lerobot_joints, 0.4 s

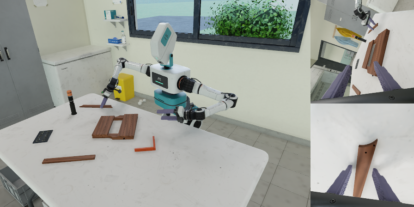R joints 115 63 -124 116 -116 78 -80, 494 -395 19, 36 -34 -87, 69 72 0, 58. L joints 114 112 -115 114 -22 58 -143, 388 319 174, 49 -85 -17, -51 -12 -85, 66. Torso joints 202. Base. Camera 1161 1328 875, -53 -73 -44, -80 60 -4
{"right_j1.pos": 114.6, "right_j2.pos": 63.2, "right_j3.pos": -124.1, "right_j4.pos": 115.8, "right_j5.pos": -115.7, "right_j6.pos": 78.0, "right_j7.pos": -80.0, "right_grip.pos": 45, "left_j1.pos": 113.7, "left_j2.pos": 112.4, "left_j3.pos": -115.3, "left_j4.pos": 113.8, "left_j5.pos": -21.9, "left_j6.pos": 57.5, "left_j7.pos": -142.7, "left_grip.pos": 52, "t1.pos": 202.3, "forward.pos": 0.0, "left.pos": 0.0, "turn_left.pos": 0.0}

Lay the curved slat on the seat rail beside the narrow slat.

{"right_j1.pos": 114.6, "right_j2.pos": 63.2, "right_j3.pos": -124.1, "right_j4.pos": 115.8, "right_j5.pos": -115.6, "right_j6.pos": 78.0, "right_j7.pos": -79.9, "right_grip.pos": 16, "left_j1.pos": 113.7, "left_j2.pos": 112.5, "left_j3.pos": -115.2, "left_j4.pos": 113.8, "left_j5.pos": -21.9, "left_j6.pos": 57.5, "left_j7.pos": -142.6, "left_grip.pos": 52, "t1.pos": 202.4, "forward.pos": 0.0, "left.pos": 0.0, "turn_left.pos": 0.0}
